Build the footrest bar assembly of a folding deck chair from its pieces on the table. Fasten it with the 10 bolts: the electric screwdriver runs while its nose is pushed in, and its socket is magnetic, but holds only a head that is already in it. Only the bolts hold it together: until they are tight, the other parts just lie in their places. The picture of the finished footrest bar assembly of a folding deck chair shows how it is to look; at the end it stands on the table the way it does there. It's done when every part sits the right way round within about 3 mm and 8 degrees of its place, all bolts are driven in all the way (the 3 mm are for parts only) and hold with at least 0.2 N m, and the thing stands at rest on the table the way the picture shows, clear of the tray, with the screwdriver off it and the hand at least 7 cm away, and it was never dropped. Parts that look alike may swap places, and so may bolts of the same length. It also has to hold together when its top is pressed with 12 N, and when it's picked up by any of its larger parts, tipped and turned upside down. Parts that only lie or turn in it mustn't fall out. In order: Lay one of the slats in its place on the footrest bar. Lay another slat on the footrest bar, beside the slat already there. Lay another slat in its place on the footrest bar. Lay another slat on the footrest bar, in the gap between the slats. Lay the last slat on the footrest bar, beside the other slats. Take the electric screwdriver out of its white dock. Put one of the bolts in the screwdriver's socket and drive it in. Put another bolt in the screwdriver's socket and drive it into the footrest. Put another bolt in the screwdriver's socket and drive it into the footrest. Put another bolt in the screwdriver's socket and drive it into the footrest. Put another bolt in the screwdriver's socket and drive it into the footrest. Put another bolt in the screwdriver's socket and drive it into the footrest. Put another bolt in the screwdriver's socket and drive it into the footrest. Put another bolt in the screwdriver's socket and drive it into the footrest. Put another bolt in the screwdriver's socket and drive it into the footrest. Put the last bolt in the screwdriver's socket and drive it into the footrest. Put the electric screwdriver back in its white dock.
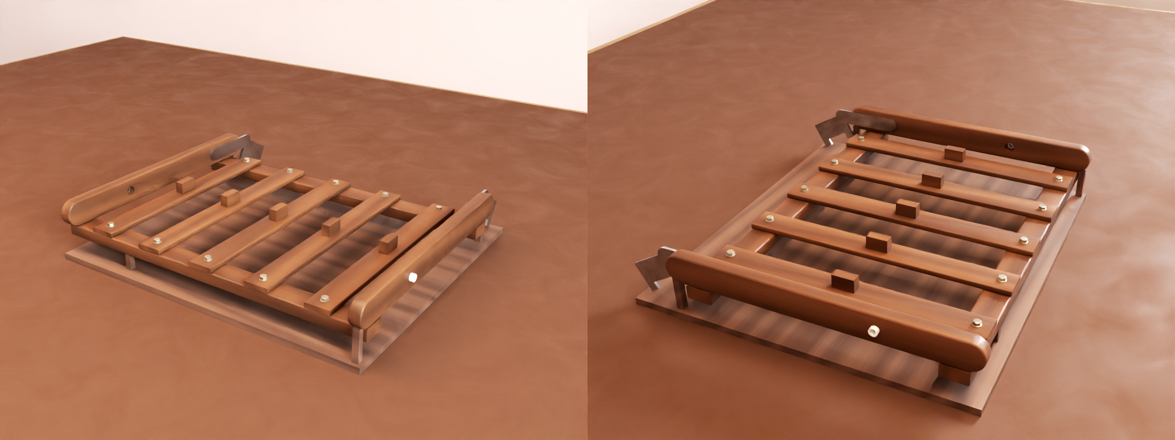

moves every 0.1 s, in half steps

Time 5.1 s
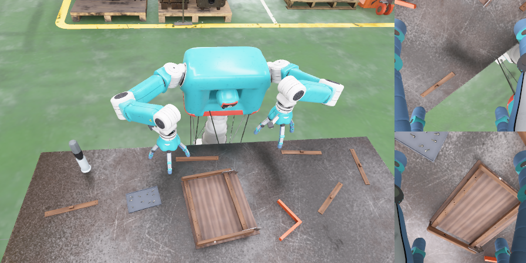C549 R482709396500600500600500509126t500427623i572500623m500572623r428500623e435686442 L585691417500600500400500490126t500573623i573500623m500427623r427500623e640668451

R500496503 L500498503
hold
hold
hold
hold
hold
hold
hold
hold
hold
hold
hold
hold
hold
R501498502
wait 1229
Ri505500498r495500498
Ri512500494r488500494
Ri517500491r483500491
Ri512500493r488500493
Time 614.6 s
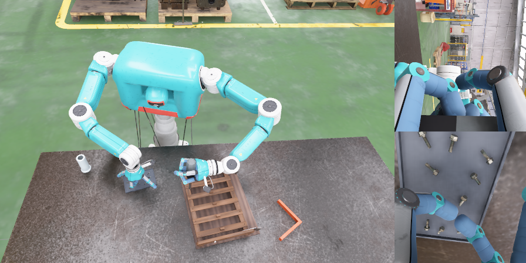C549 R442773403500600500471500404000t500488607i590500614m500501605r408500612e385709446 L489712379402500482513432428000t500503615i506500579m500489578r493500578e585690443

Ri496500503m500496497r505500504 Li495500439m500488439
Rt500502500i496500503m500499500r505500504 Li494500440m500489438
Rt500501500i495500503m500500501r506500504 Li496500439m500488439
Ri497500502m500501501r506500504 Li495500441m500489438
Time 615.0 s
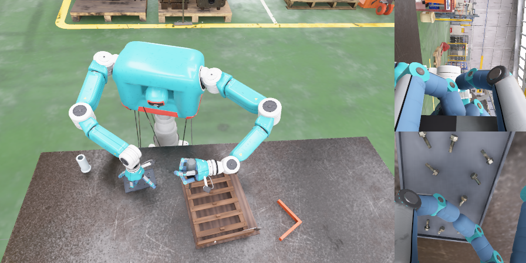C549 R442773403500600500471500404000t500489608i585500617m500500605r414500616e385709446 L489712379402500482513432428000t500503615i506500579m500489578r493500578e585690443

Rt500501503i510500492m500509506r491500493 Li497500440m500488439
Li496500441m500489438
Rt500501503 Li494500439m500488439
Rm500504502 Li497500439m500489438
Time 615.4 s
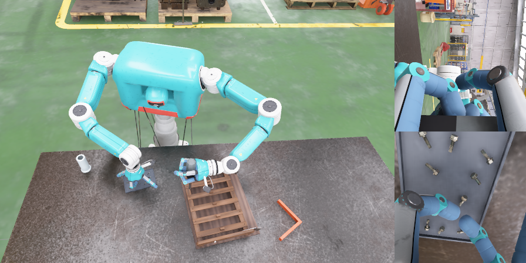C549 R442773403500600500471500404005t500490611i595500610m500508611r405500610e385709446 L489712379402500482513432428000t500503615i506500579m500489578r493500578e585690443

Li496500440m500488439
Li495500439m500489438
Li494500440m500488439
Li496500439m500489438
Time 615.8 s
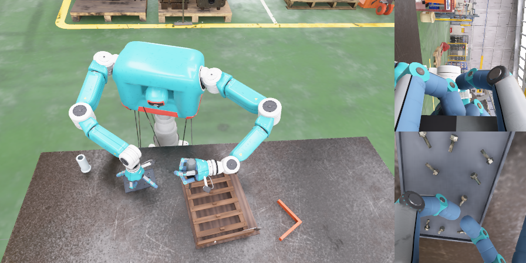C549 R441773403500600500471500404006t500490611i596500609m500510611r404500609e385709446 L489712379402500482513432428000t500503615i506500579m500489578r493500578e585690443

Li495500441m500488439
Li497500440m500489438
Li496500441m500488439
Li494500439m500489438
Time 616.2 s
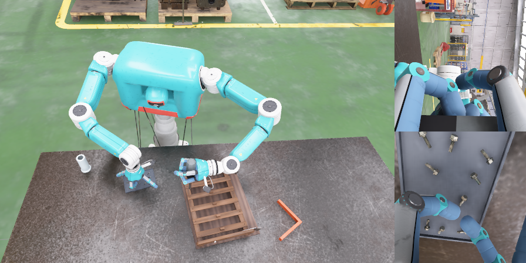C549 R441773403500600500471500404006t500490611i596500609m500510611r404500609e385709446 L489712379402500482513432428000t500503615i506500579m500489578r493500578e585690443

Li497500439m500488439
Li496500440m500489438
Li495500439m500488439
Li494500440m500489438
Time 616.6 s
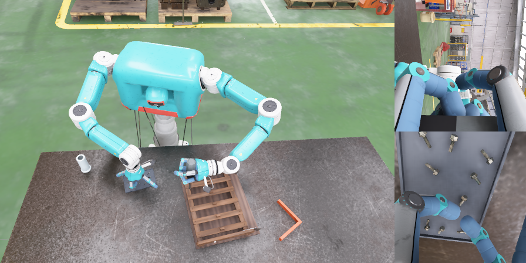C549 R441773403500600500471500404006t500490611i596500609m500510611r404500609e385709446 L489712379402501482513432428000t500503615i506500579m500489578r493500578e585690443

Li496500439m500488439
Li495500441m500489438
Li497500440m500488439
Li496500441m500489438
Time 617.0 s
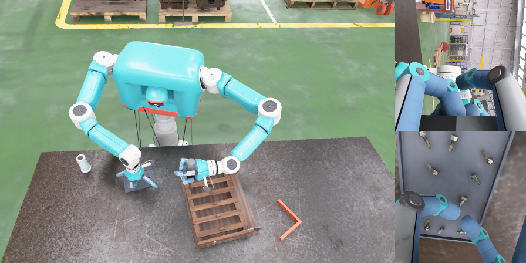C549 R441773403500600500471500404006t500490611i596500609m500510611r404500609e385709446 L489712379402500482513432428000t500503615i506500579m500489578r493500578e585690443

Li494500439m500488439
Li498500439m500489438
Li496500440m500488439
Li495500439m500489438
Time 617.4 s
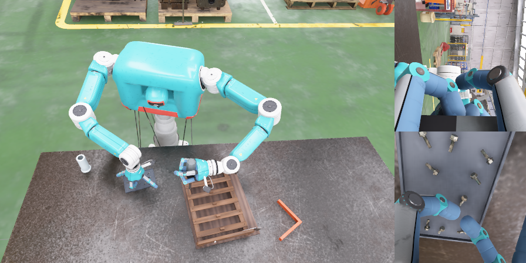C549 R441773403500600500471500404006t500490611i596500609m500510611r404500609e385709446 L489712379402500482513432428000t500503615i506500579m500489578r493500578e585690443

Li494500440m500488439
Li496500439m500489438
Li495500441m500488439
Li497500440m500489438
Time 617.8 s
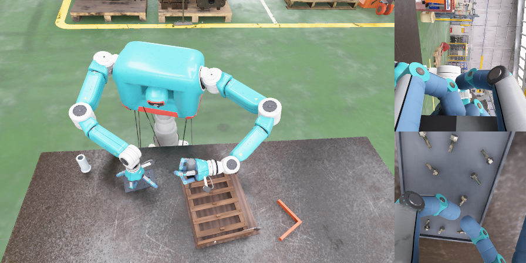C549 R441773403500600500471500404006t500490611i596500609m500510611r404500609e385709446 L489712379402500482513432428000t500503615i506500579m500489578r493500578e585690443

Li496500441m500488439
Li494500439m500489438
Li498500439m500488439
Li496500440m500489438
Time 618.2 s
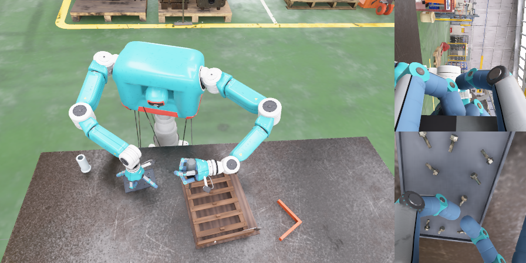C549 R441773403500600500471500404006t500490611i596500609m500510611r404500609e385709446 L489712379402500482513432428000t500503615i506500579m500489578r493500578e585690443

Li495500439m500488439
Li494500440m500489438
Li496500439m500488439
Li495500441m500489438
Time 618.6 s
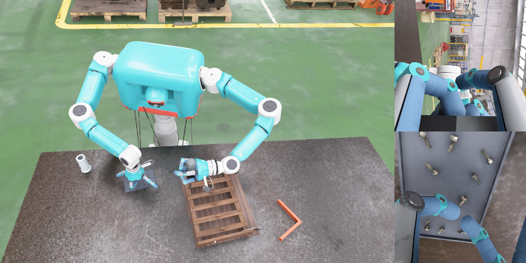C549 R441773403500600500471500404006t500490611i596500609m500510611r404500609e385709446 L489712379402500482513432428000t500503615i506500579m500489578r493500578e585690443

Li497500440m500488439
Li496500441m500489438
Li494500439m500488439
Li498500439m500489438
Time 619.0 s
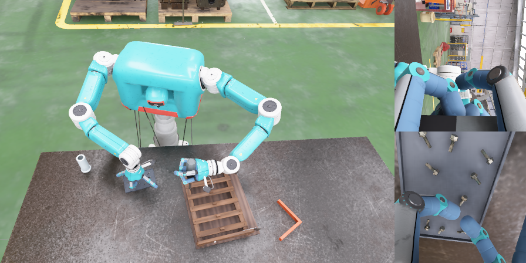C549 R441773403500600500471500404006t500490611i596500609m500510611r404500609e385709446 L489712379402500482513432428000t500503615i506500579m500489578r493500578e585690443

Li496500440m500488439
Li495500439m500489438
Li494500440m500488439
Li496500439m500489438
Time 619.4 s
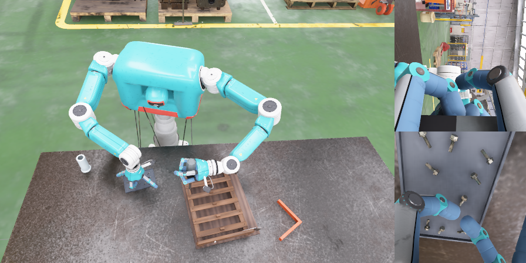C549 R441773403500600500471500404006t500490611i596500609m500510611r404500609e385709446 L489712379402500482513432428000t500503615i506500579m500489578r493500578e585690443

R501498502500498500500 Li496500441m500488439
R501504502 Li497500440m500489438
R501510502500498500500 Li496500441m500488439
R501514502 Li494500439m500489438
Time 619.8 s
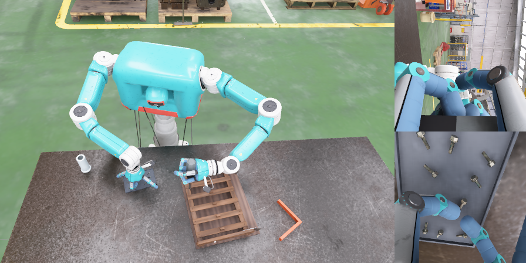C549 R442775402500600500473500404006t500490611i596500609m500510611r404500609e385710446 L489712379402501482513432428000t500503615i506500579m500489578r493500578e585690443

R501514502499498498500e504502502 Li498500439m500488439
R500510503 Li496500440m500489438
R500504503 Li495500439m500488439
R501504504 Li494500440m500489438
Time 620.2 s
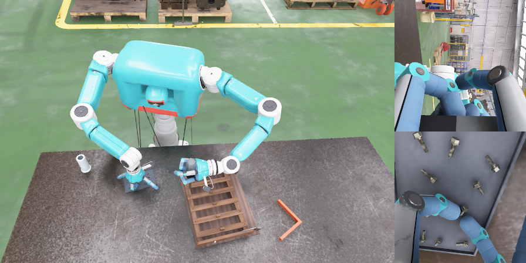C549 R442778403501600500473500404006t500490611i596500609m500510611r404500609e385710447 L489712379402500482513432428000t500503615i506500579m500489578r493500578e585690443

Li496500439m500488439
Li496500441m500489438
Li497500440m500488439
Li496500441m500489438
Li494500439m500488439
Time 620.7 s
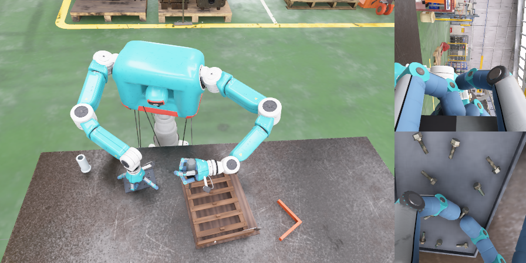C549 R442778403501600500473500404006t500490611i596500609m500510611r404500609e385710447 L489712379402500482513432428000t500503615i506500579m500489578r493500578e585690443

Li498500439m500489438
Li496500440m500488439
Li495500439m500489438
Li494500440m500488439
R501498502 Li496500439m500489438
Li496500441m500488439
Li497500440m500489438
Li496500441m500488439
Li494500439m500489438
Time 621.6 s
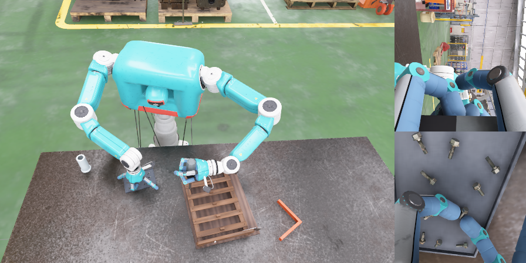C549 R442778403501600500473500404006t500491611i596500609m500509611r404500609e386710447 L489712379402501482513432428000t500503615i506500579m500489578r493500578e585690443

Li498500439m500488439
Li496500440m500489438
Li495500439m500488439
Li494500440m500489438
Li496500439m500488439
Li496500441m500489438
Li497500440m500488439
R500500503 Li496500441m500489438
R500502503 Li494500439m500488439
Rm500501500 Li498500439m500489438r487500437
L500496503i496500440m500488439
Rt500499501m500501501 Li495500439m500489438
Li494500440m500488439
Li496500439m500489438
Li496500441m500488439
Rt500498501 Li497500440m500489438
Li496500441m500488439
Rt500498502m500501502 Li494500439m500489438
R498500501 Li498500439m500488439
Rt500502502m500498502 Li496500440m500489438
Rt500504501m500496501 Li495500439m500488439
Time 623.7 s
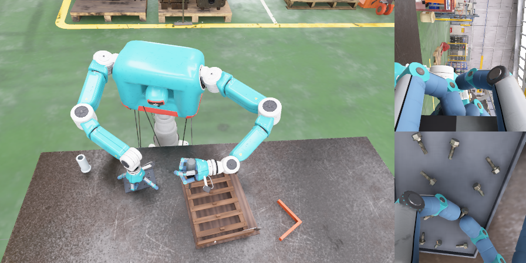C549 R442778403501600500473500404005t500491611i596500609m500509611r404500609e386711447 L489712380402500482513432428000t500503615i506500579m500489578r493500578e585690443

Rt500505500m500495500 Li494500440m500489438
Rm500497500 Li496500439m500488439
Rt500503497m500495496r501500501 Li496500441m500489438
Ri498500501r503500503 Li497500440m500488439
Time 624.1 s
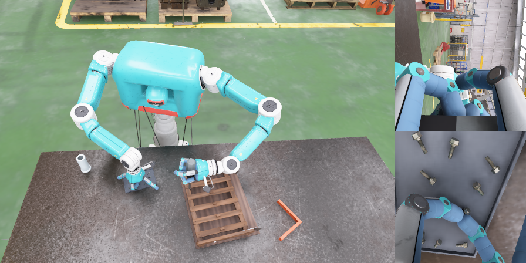C549 R442778403501600500473500404000t500495611i596500609m500506611r404500609e385711447 L489712380402500482513432428000t500503615i506500579m500489578r493500578e585690443

Rt500503498i497500502m500494496r505500504 Li496500441m500489438
Rt500504498i497500502r504500503 Li494500439m500488439
Ri496500503m500493496 Li498500439m500489438
Rt500505497m500492495r504500503 Li496500440m500488439
Ri496500503m500491494r505500503 Li495500439m500489438
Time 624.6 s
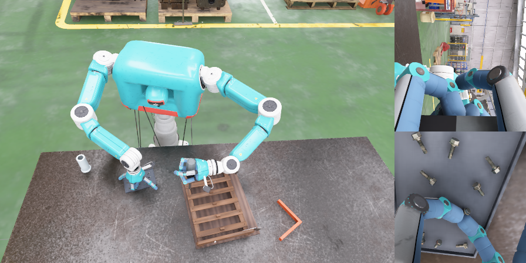C549 R442778403501600500473500404000t500495611i591500612m500506611r409500613e385711447 L489712380402500482513432428000t500503615i506500579m500489578r493500578e585690443

R498496501t500506496i496500503m500490493r505500504 Li494500440m500488439
R498490501i496500503r505500503 Li496500439m500489438
R501482502t500507495i496500503m500489492r505500503 Li496500441m500488439
R501476502t500507494i495500503m500488491 Li497500440m500489438
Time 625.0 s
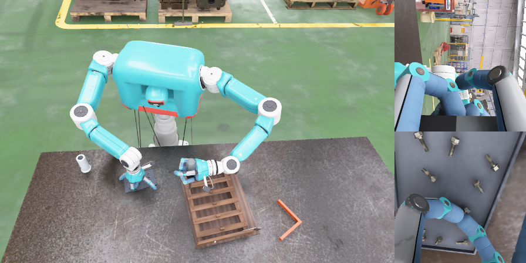C549 R442777403501600500473500404000t500495611i587500616m500505611r415500617e385710447 L489712379402501482513432428000t500503615i506500579m500489578r493500578e585690443

R501478502t500508494i495500503m500487490r503500502 Li496500441m500488439
R500482503t500508493i495500503m500487489r503500502 Li494500439m500489438
Rt500509492i496500502m500486488r504500502 Li498500439m500488439
Ri496500502m500485487r504500502 Li496500440m500489438
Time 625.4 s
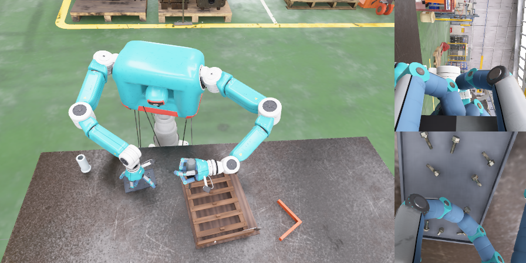C549 R442773403501600500473500404000t500495611i581500619m500505611r418500619e384708446 L489712379402500482513432428000t500503615i506500579m500489578r493500578e585690443

Rt500510491i497500502m500485486r504500502 Li495500439m500488439
Ri497500502m500484486 Li494500440m500489438
Ri497500502r503500502 Li496500439m500488439
Li496500441m500489438
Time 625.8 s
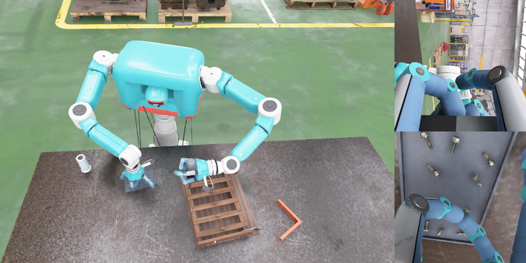C549 R442773403501600500473500404000t500495611i578500621m500505611r422500621e385708446 L489712379402501482513432428000t500503615i506500579m500489578r493500578e585690443

Rm500484485r502500501 Li497500440m500488439
Li496500441m500489438
Li494500439m500488439
R501496502r501500500 Li498500439m500489438
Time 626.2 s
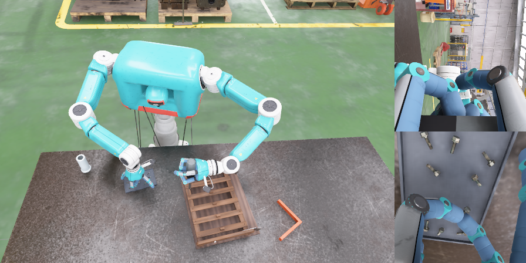C549 R442773403501600500473500404000t500495611i577500622m500505611r424500622e385708446 L489712379402500482513432428000t500503615i506500579m500489578r493500578e585690443

Li496500440m500488439
Li495500439m500489438
Li494500440m500488439
Li496500439m500489438
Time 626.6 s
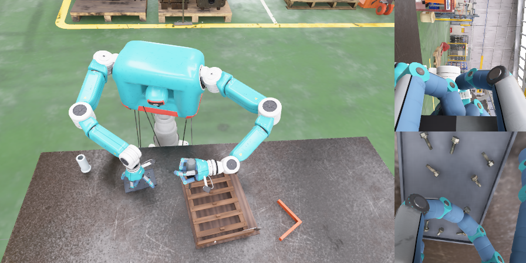C549 R442773403501600500473500404000t500495611i577500622m500505611r425500622e385708446 L489712379402500482513432428000t500503615i506500579m500489578r493500578e585690443

Li496500441m500488439
Li497500440m500489438
Li496500441m500488439
Li494500439m500489438
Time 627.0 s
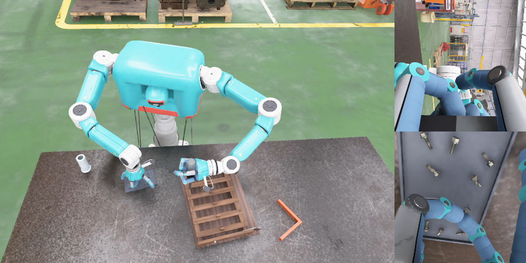C549 R442773403501600500473500404000t500495611i577500622m500505611r425500622e385708446 L489712379402500482513432428000t500503615i506500579m500489578r493500578e585690443

Li498500439m500488439
Li496500440m500489438
Li495500439m500488439
Li494500440m500489438
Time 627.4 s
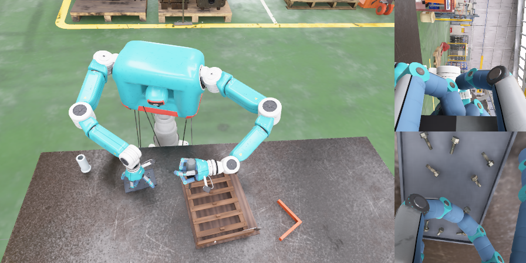C549 R442773403501600500473500404000t500495611i577500622m500505611r425500622e385708446 L489712379402500482513432428000t500503615i506500579m500489578r493500578e585690443

Li496500439m500488439
Li496500441m500489438
Li497500440m500488439
Li496500441m500489438
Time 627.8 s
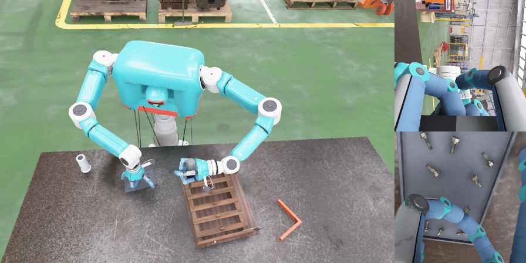C549 R442773403501600500473500404000t500495611i577500622m500505611r425500622e385708446 L489712379402500482513432428000t500503615i506500579m500489578r493500578e585690443

Li494500439m500488439
Li498500439m500489438
Li496500440m500488439
Li495500439m500489438
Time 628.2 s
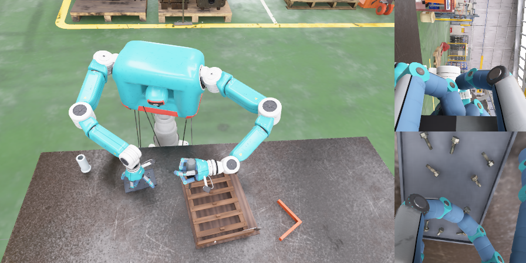C549 R442773403501600500473500404000t500495611i577500622m500505611r425500622e385708446 L489712379402500482513432428000t500503615i506500579m500489578r493500578e585690443

Li494500440m500488439
Li496500439m500489438
Li496500441m500488439
Li497500440m500489438
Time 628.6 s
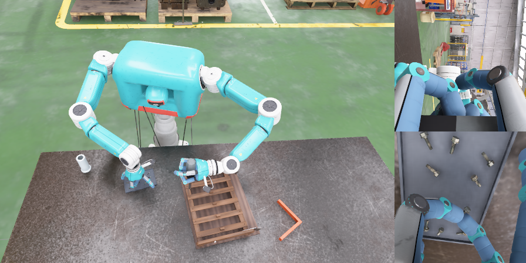C549 R442773403501600500473500404000t500495611i577500622m500505611r425500622e385708446 L489712379402500482513432428000t500503615i506500579m500489578r493500578e585690443

Li496500441m500488439
Li494500439m500489438
Li498500439m500488439
Li496500440m500489438
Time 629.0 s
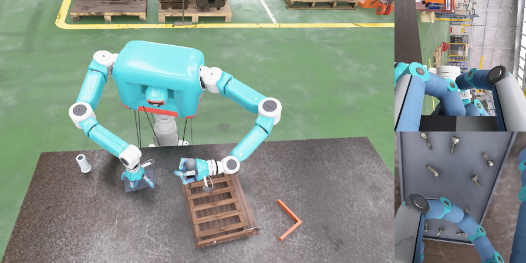C549 R442773403501600500473500404000t500495611i577500622m500505611r425500622e385708446 L489712379402500482513432428000t500503615i506500579m500489578r493500578e585690443

Li495500439m500488439
Li494500440m500489438
Li497500439m500488439
Li496500441m500489438
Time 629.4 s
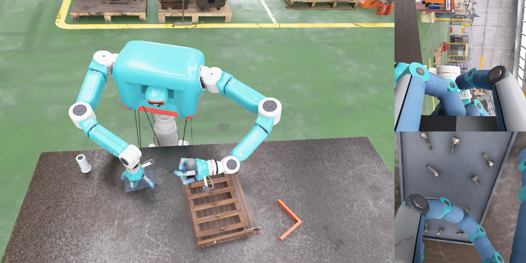C549 R442773403501600500473500404000t500495611i577500622m500505611r425500622e385708446 L489712379402500482513432428000t500503615i506500579m500489578r493500578e585690443

Li497500440m500488439
Li496500441m500489438
Li494500439m500488439
Li498500439m500489438
Li496500440m500488439
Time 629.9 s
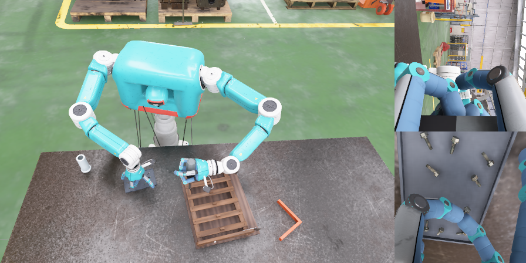C549 R442773403501600500473500404000t500495611i577500622m500505611r425500622e385708446 L489712379402500482513432428000t500503615i506500579m500489578r493500578e585690443

Li495500439m500489438
Li494500440m500488439
Li497500439m500489438
Li496500441m500488439
Li497500440m500489438
Li496500441m500488439
Li494500439m500489438
Li498500439m500488439
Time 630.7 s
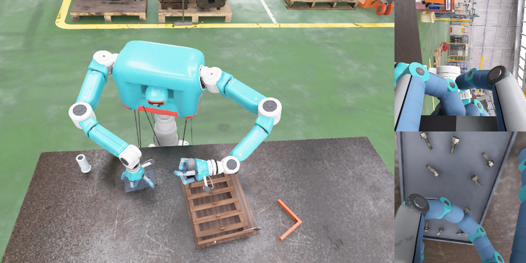C549 R442773403501600500473500404000t500495611i577500622m500505611r425500622e385708446 L489712379402500482513432428000t500503615i506500579m500489578r493500578e585690443

Li496500440m500489438
Li495500439m500488439
Li494500440m500489438
Li497500439m500488439
Li496500441m500489438
Li497500440m500488439
Li496500441m500489438
Li494500439m500488439
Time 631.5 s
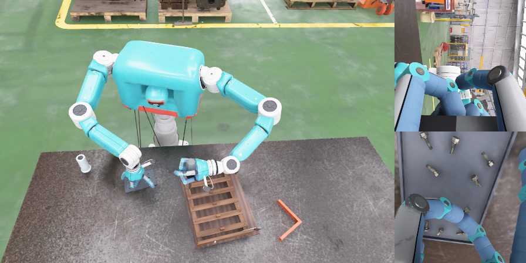C549 R442773403501600500473500404000t500495611i577500622m500505611r425500622e385708446 L489712379402500482513432428000t500503615i506500579m500489578r493500578e585690443

Li498500439m500489438
Li496500440m500488439
Li495500439m500489438
L497490500503500498500i494500440m500488439
L490486497507498500500i497500439m500489438
L476482487518496502500i496500441m500488439
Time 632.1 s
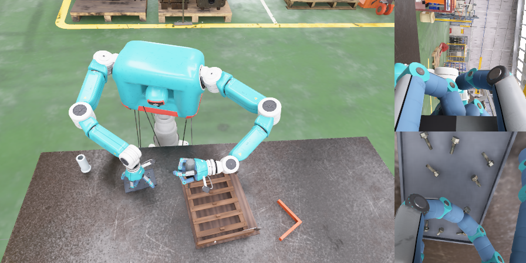C549 R442773403501600500473500404000t500495611i577500622m500505611r425500622e385708446 L487711378402501481514435425000t500503615i506500579m500489578r493500578e584689442

L461480476529494504500i497500440m500489438
L442484460543492506500i496500441m500488439
L428492450553490509500i494500439m500489438
R503494500494504499500 L422510447557490511500i498500439m500488439
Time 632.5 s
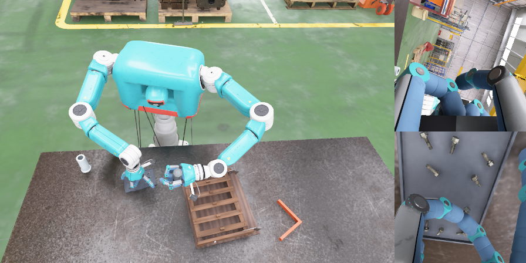C549 R442773403501600499473500404000t500495611i577500622m500505611r425500622e385708446 L474709368403501475523465409000t500503615i506500579m500489578r493500578e575689435

R506488501489512495500 L423526449555490513500i496500440m500489438r486500439
R511480502481522491500 L432542452552490512500i495500439m500488439
R516472501474530487500 L440548456548490513500i494500440m500489438r486500438
R521464502466540480500 L448552461542492512500i497500439m500488439r487500437
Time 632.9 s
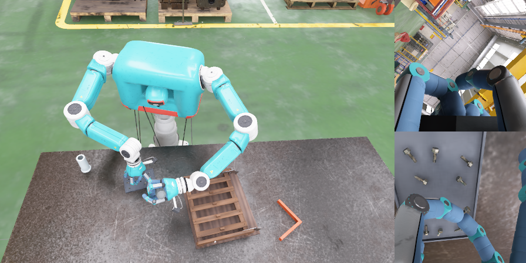C549 R445769402507598482455487412000t500495611i577500622m500505611r425500622e380707447 L459720357405501470530504405000t500503615i506500579m500489578r493500578e559696426

R524458503462546473500 L457548467534492510500i496500441m500489438r486500439e435530480
R525456504461546469500 L471534476523494506500i497500440m500488439r486500438
R527458503463544465500 L485520489514496502500i496500441m500489438r487500437
R527462496468540464500 L496508498507498500500i494500439m500488439r486500439
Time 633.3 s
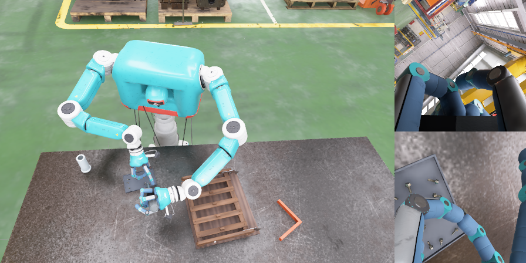C549 R451760401519585451425481437000t500495611i577500622m500505611r425500622e372709449 L454727352406501467533520408000t500503615i506500579m500489578r493500578e548701423

R525466490473534468500 Li498500439m500489438r486500438
R522474487480524478500 L501494502i496500440m500488439r487500437
R517484486487514485500 Li495500439m500489438r486500439
R510490486494506492500 Li494500440m500488439r486500438
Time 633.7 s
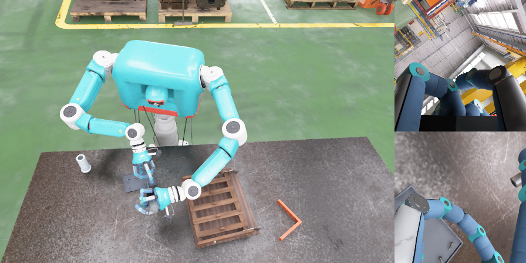C549 R455755398523575438413487452000t500495611i577500622m500505611r425500622e373714450 L454727352406501467533521408000t500503615i506500579m500489578r493500578e548701423

R505496489498502497500 Li497500439m500489438r487500437
Li496500441m500488439r486500439
Li497500440m500489438r486500438
Li496500441m500488439r487500437
Li494500439m500489438r486500439
R501496502 Li498500439m500488439r486500438
Li496500440m500489438r487500437
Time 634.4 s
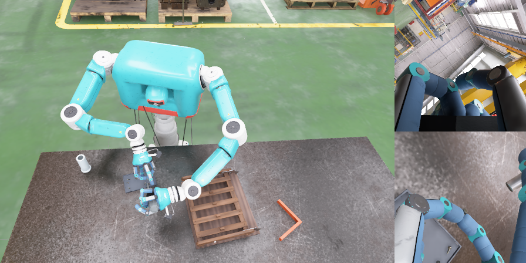C549 R456755396523574437413487453000t500495611i577500622m500505611r425500622e373714450 L454727352406501467533520408000t500503615i506500579m500489578r493500578e548701423

Li495500439m500488439r486500439
Li494500440m500489438r486500438
Li497500439m500488439r487500437
Li496500441m500489438r486500439
Li497500440m500488439r486500438
Li496500441m500489438r487500437
Li494500439m500488439r486500439
Li498500439m500489438r486500438
Li496500440m500488439r487500437
Li495500439m500489438r486500439
Li494500440m500488439r486500438
Li497500439m500489438r487500437
Li496500441m500488439r486500439
Li497500440m500489438r486500438
Li496500441m500488439r487500437
Li494500439m500489438r486500439
Li498500439m500488439r486500438
Li496500440m500489438r487500437
Li495500439m500488439r486500439
Li494500440m500489438r486500438
Li497500439m500488439r487500437
Li496500441m500489438r486500439
Li497500440m500488439r486500438
Li496500441m500489438r487500437
Li494500439m500488439r486500439
Li498500439m500489438r486500438
Li496500440m500488439r487500437
Li495500439m500489438r486500439
Li494500440m500488439r486500438
Li497500439m500489438r487500437
Li496500441m500488439r486500439
Li497500440m500489438r486500438
Li496500441m500488439r487500437
Li494500439m500489438r486500439
Li498500439m500488439r486500438
Li496500440m500489438r487500437
Li495500439m500488439r486500439
Li494500440m500489438r486500438
Li497500439m500488439r487500437
Li496500441m500489438r486500439
Li497500440m500488439r486500438
Li496500441m500489438r487500437
Li494500439m500488439r486500439
Li498500439m500489438r486500438
Li496500440m500488439r487500437
Li495500439m500489438r486500439
